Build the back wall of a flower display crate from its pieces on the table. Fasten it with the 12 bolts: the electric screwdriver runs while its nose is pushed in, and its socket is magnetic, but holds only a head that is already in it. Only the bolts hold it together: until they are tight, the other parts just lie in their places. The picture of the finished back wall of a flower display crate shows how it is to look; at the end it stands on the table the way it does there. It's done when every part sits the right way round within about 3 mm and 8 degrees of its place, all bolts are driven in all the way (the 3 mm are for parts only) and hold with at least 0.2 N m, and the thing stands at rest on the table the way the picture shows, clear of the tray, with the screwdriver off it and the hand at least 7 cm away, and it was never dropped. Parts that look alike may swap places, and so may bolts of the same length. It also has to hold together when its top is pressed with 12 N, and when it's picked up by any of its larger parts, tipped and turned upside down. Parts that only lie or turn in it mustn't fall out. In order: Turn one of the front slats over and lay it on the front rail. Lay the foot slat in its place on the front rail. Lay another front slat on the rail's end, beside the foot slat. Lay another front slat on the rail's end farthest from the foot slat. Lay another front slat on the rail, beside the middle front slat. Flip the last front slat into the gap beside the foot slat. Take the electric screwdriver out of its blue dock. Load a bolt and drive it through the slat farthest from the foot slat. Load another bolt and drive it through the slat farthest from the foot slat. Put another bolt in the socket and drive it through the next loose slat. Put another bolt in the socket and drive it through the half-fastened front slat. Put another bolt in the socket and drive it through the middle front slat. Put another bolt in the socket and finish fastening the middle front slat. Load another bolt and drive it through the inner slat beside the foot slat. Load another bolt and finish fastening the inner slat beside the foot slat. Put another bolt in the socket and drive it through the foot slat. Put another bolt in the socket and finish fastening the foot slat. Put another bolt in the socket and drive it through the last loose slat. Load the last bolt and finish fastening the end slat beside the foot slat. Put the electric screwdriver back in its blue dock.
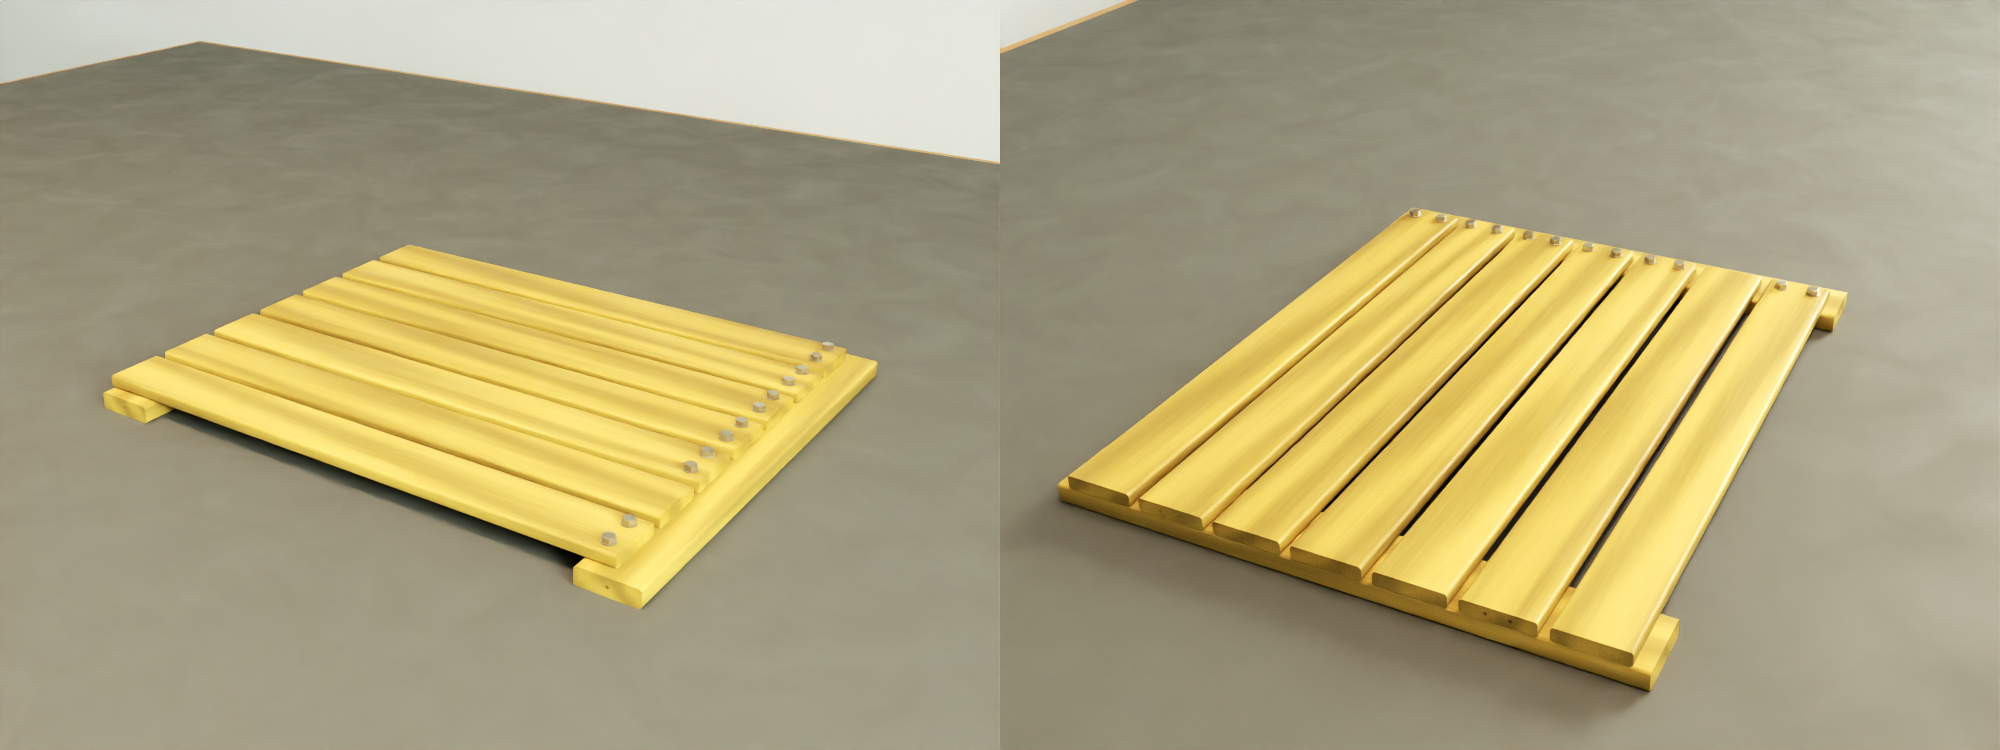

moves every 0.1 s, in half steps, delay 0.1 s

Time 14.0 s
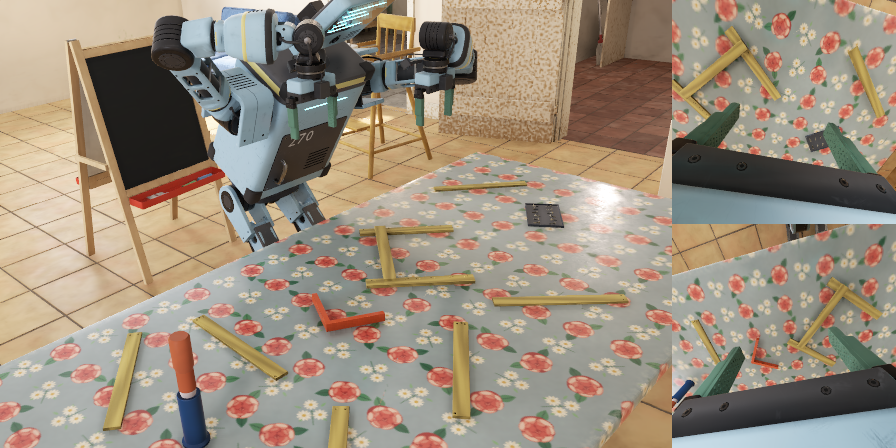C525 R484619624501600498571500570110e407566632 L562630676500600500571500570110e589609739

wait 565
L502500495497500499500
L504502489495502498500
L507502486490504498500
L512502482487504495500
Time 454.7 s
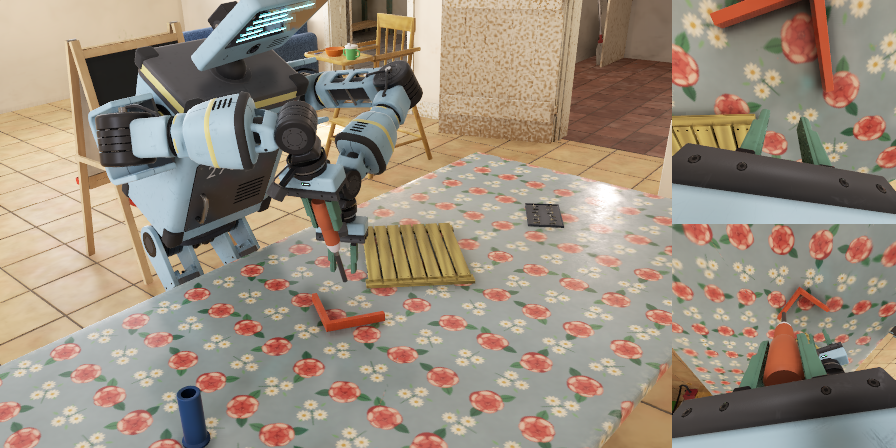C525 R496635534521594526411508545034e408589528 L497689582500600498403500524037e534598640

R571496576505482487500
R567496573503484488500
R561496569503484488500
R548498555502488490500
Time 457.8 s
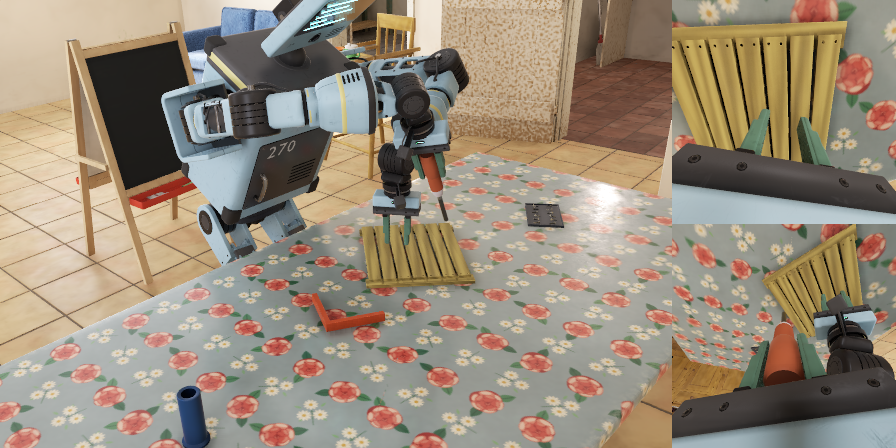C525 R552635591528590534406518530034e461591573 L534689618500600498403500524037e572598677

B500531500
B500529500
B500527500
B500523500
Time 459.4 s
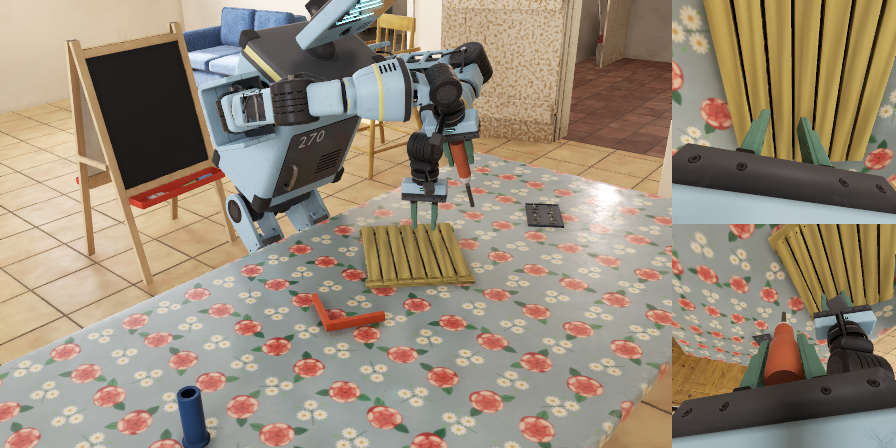C525 R568635607528590534406518530034e476591588 L550689634500600498403500524037e587598692

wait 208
L501500502500500500472
L511500506500506500500
L526502515500512500500
L544504526500520500500
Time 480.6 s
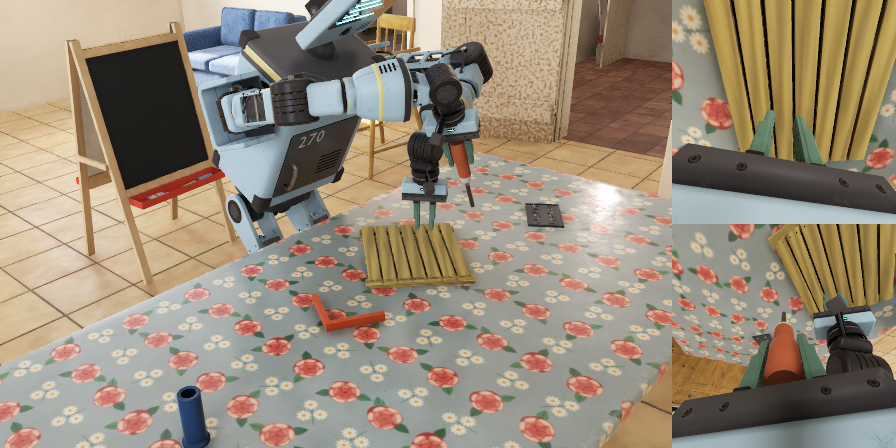C525 R568635607528590534406518530034e476591588 L552689634500600498404501527010e589598694

L560504537500526500500
L572504545502532499500
L579506550501536497500
L582506551499538498500e535498565
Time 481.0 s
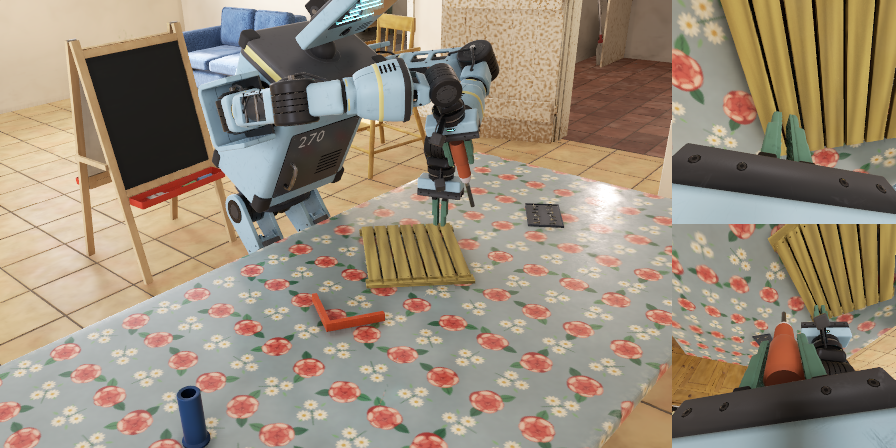C525 R568635607528590534406518530034e476591588 L565690643500600499412501547008e597599706

L582506551500538500500
L582504551502538499500
L582504551501538497500
L583504551501538497500
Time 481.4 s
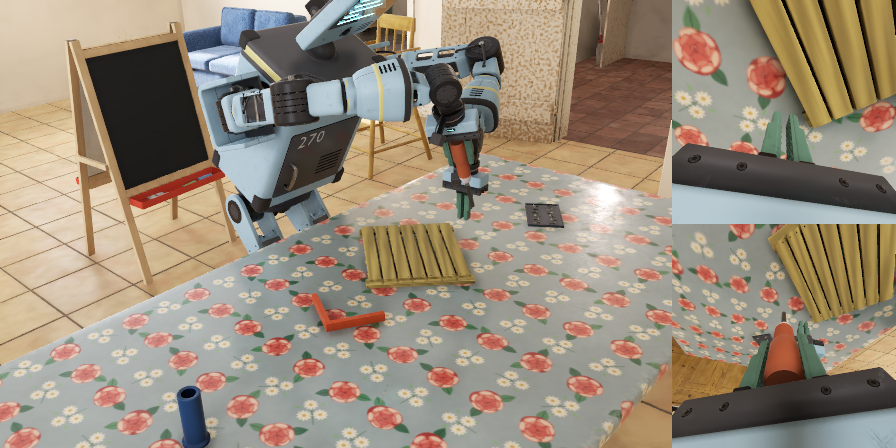C525 R568635607528590534406518530034e476591588 L581691653500600499426501567008e602599718

L583506549502536499500
L583508549502536499500e516526567
L583508549502538499500
L585506548500538500500
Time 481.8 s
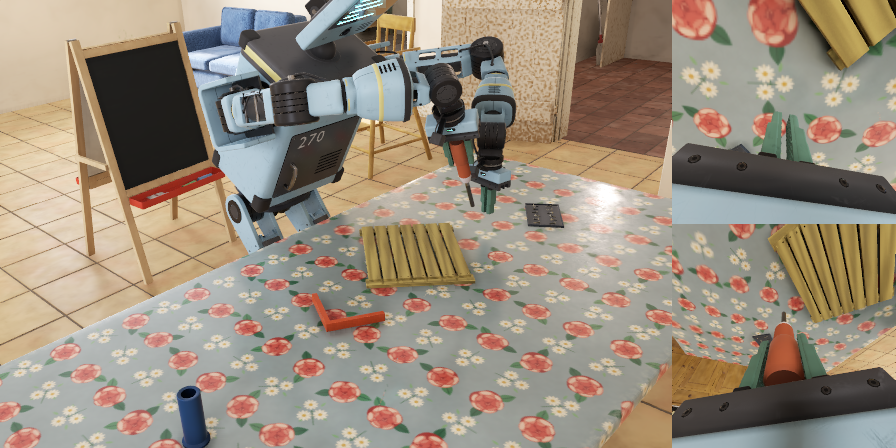C525 R568635607528590534406518530034e476591588 L602693665501600499451501587008e607604736

L583506549500538500500
L583506549501538497500
L583506551501538497500e501506537
L582504551502538499500
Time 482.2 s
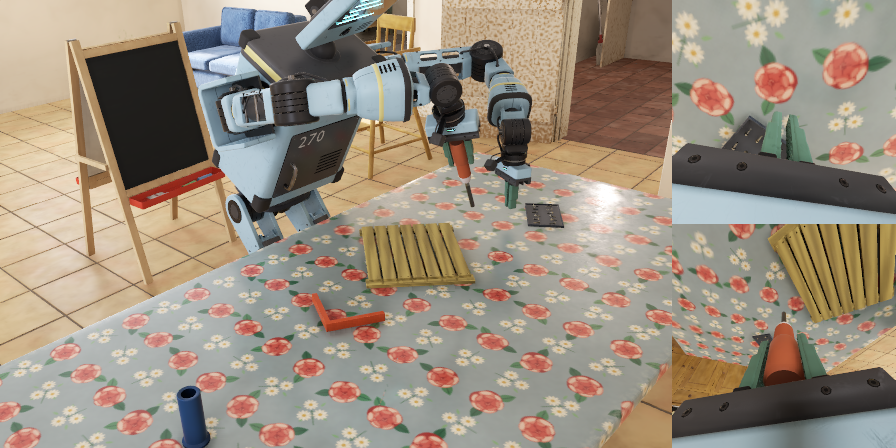C525 R568635607528590534406518530034e476591588 L618694675501600499474501596008e608607744

L579506550502538499500
L569512544502532499500
L557514534499526498500
L536522521499518498500
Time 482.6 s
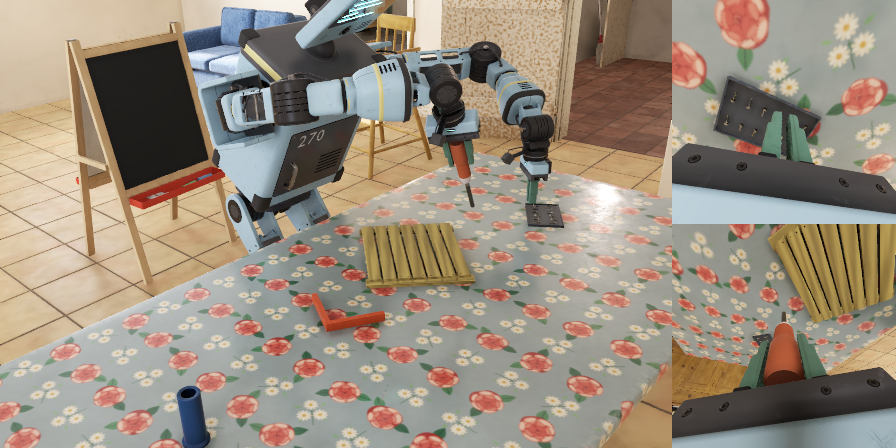C525 R568635607528590534406518530034e476591588 L635695685501600500500500600008e608609750

L521524513500510500500
L509520505
L503514501
L499508498
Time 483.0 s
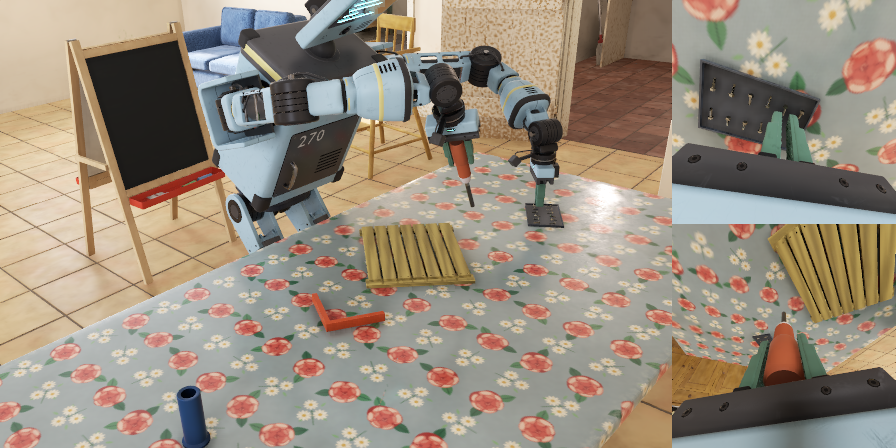C525 R568635607528590534406518530034e476591588 L641700688501600500509500600008e608612750

hold
hold
hold
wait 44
L500500500500504500500
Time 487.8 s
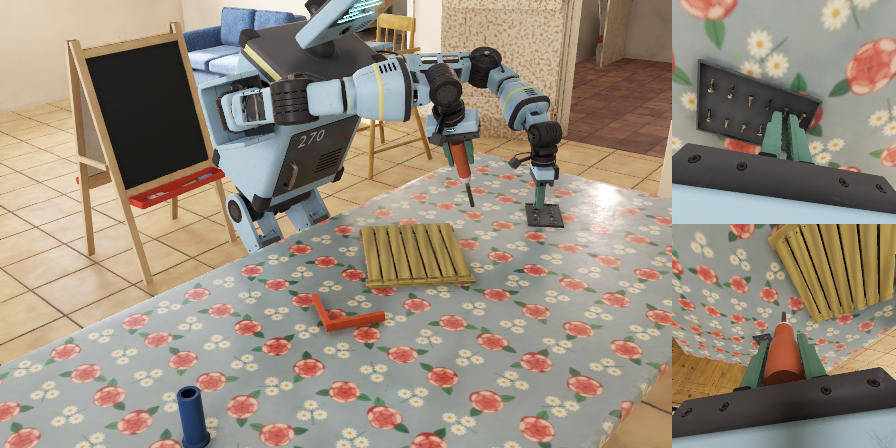C525 R568635607528590534406518530034e476591588 L640701688501600500509500600008e608613750

L500502500500510500500
L500504500500510500500
L500504500
L500504500
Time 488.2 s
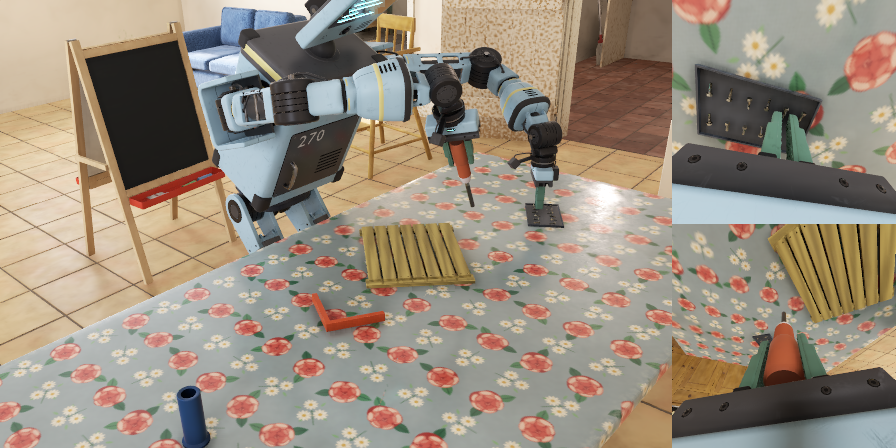C525 R568635607528590534406518530034e476591588 L641702688501600500515500599008e608613750

L498506501
L498508501
L500506500
L502504499
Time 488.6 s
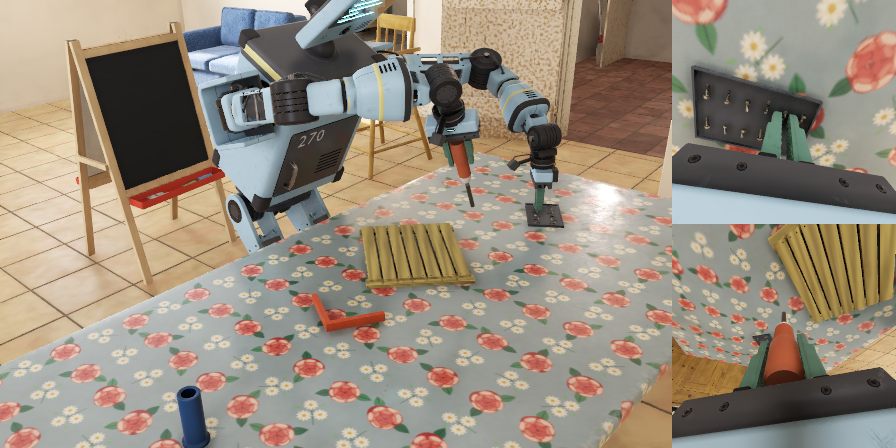C525 R568635607528590534406518530034e476591588 L640703688501600500515500599008e608614749

hold
hold
L498500501500500500497
hold
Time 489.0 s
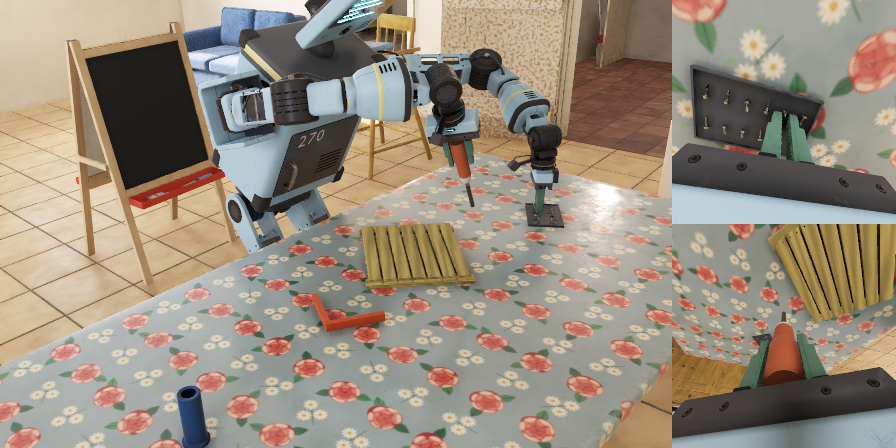C525 R568635607528590534406518530034e476591588 L640703688501600500515500599002e608614749

L500500500500500500504
hold
hold
hold
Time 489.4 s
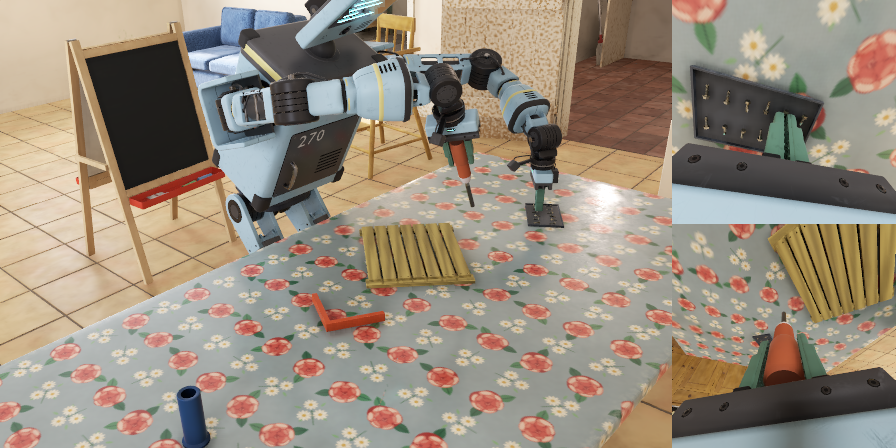C525 R568635607528590534406518530034e476591588 L640703688501600500515500599003e608614749

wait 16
L500500500499500498497
hold
hold
L500500500500500500509
hold
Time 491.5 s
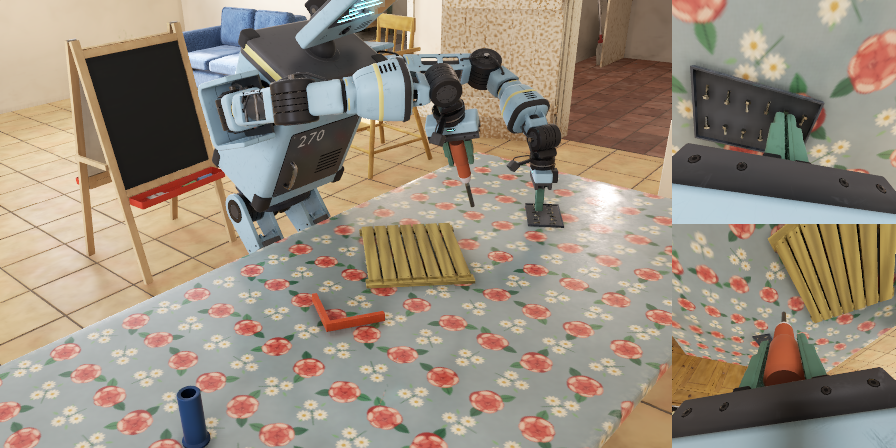C525 R568635607528590534406518530034e476591588 L640703688502600499515501599002e608614749

hold
hold
L500494500
L500488500
L497478497500498500500e500484500
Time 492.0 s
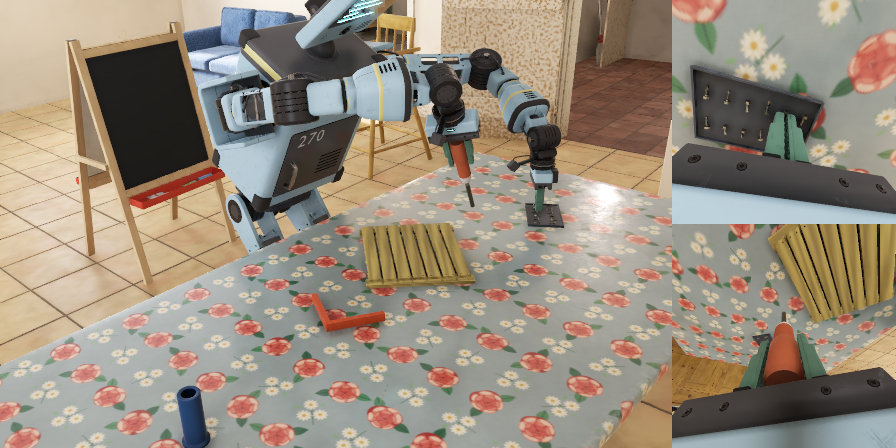C525 R568635607528590534406518530034e476591588 L641703688502600499515501599002e608613750

L492470492500496500500
L481468478500488500500
L469476464501478502500
L452482445501468502500
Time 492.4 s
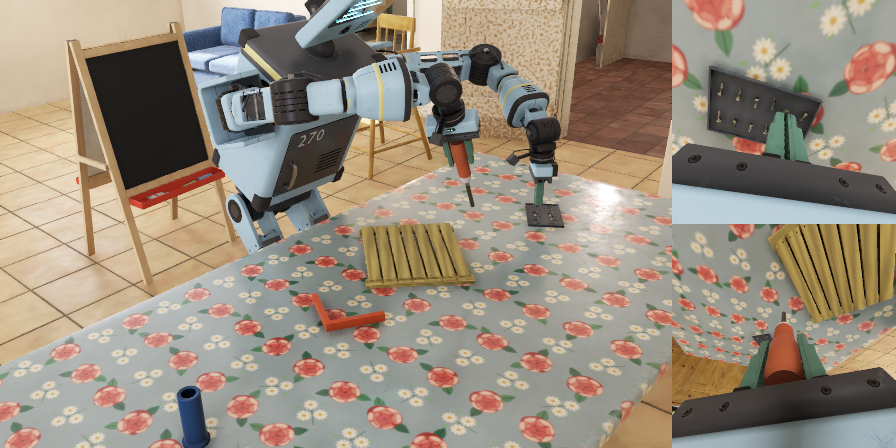C525 R568635607528590534406518530034e476591588 L639697686502600499510501599002e608610749

L440490433500460500500
L435492426498458501500e497486444
L433492422495456504500
L430492421491456510500
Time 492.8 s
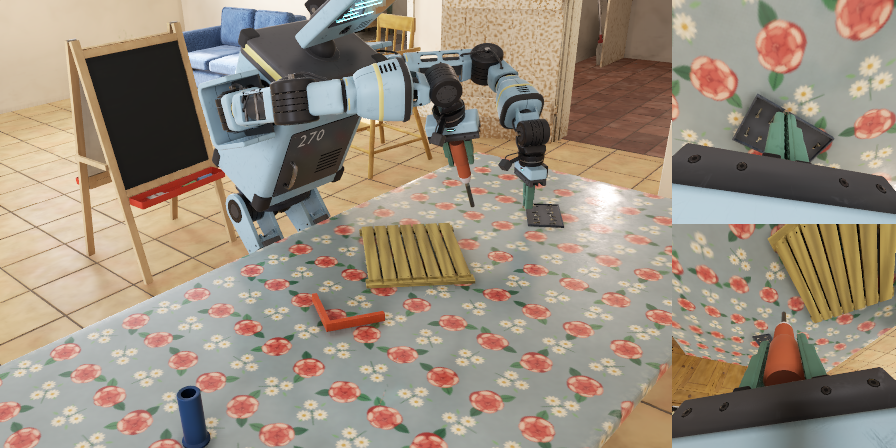C525 R568635607528590534406518530034e476591588 L624694670501600499479501598002e607607737

L430494421488456516500
L430492420480456524500
L430492420473458534500e499518487
L427490419467462543500
